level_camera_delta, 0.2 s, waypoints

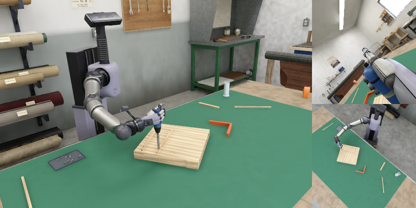R 0 419 1016, 42 -20 89, 89 -9 -44, 0, tips 58 79 66, 18 38 77, 4 31 71, -9 31 69. Base. Camera 654, -2 37 93, 100 4 0

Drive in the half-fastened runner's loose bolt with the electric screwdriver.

R499501498501501502500t497501501i500498492m500501492r500499493 B500500500
